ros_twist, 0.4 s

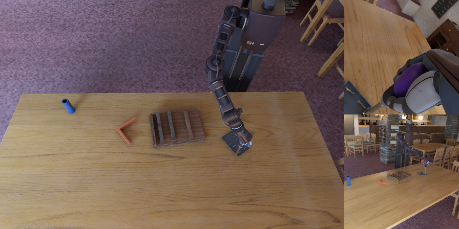R 620 18 167, -4 9 -99, 49 87 6, 22, tips 13 22 104, 20 55 105, 5 58 105, -8 36 47, -18 35 43. Base. Camera 1159 -260 1180, -52 -10 -85, -22 98 2

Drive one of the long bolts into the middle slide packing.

twist: {linear: {x: -0.049, y: -0.031, z: -0.008}, angular: {x: 0.08, y: -0.33, z: 0.55}}
gripper: {position: 0.007}
thumb: {thumb_x: 0.000, thumb_y: 0.000, thumb_z: 0.000}
index: {index_x: 0.000, index_y: 0.000, index_z: 0.000}
middle: {middle_x: 0.000, middle_y: 0.000, middle_z: 0.000}
ring: {ring_x: 0.000, ring_y: 0.000, ring_z: 0.000}
little: {little_x: 0.000, little_y: 0.000, little_z: 0.000}
cmd_vel: {linear: {x: 0.000, y: 0.000}, angular: {z: 0.000}}
